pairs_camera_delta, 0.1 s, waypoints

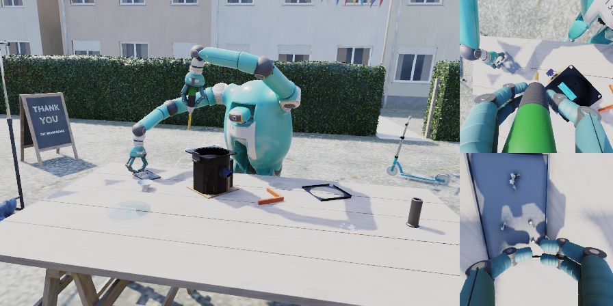R -511 106 1753, -11 97 19, -68 7 -73, 10, tips 0 -14 129, 12 13 131, -12 13 130. L -184 -243 1543, -18 88 44, 98 22 -5, 26, tips 0 22 144, 12 -21 146, -12 -22 146. Base. Camera 587, 3 -97 -26

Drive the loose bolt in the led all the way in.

R: position x=+0 y=+0 z=+0 grip=-1 index index_x=+0 index_y=+0 index_z=+0 middle middle_x=+0 middle_y=+0 middle_z=+0 | L: position x=+1 y=-1 z=+0 rotation rx=+0.4 ry=+0.2 rz=-0.6 grip=-14 thumb thumb_x=+0 thumb_y=-19 thumb_z=-8 index index_x=+0 index_y=+14 index_z=-4 middle middle_x=+0 middle_y=+17 middle_z=-6 | base forward=+0 left=+0 turn_left=+0.0
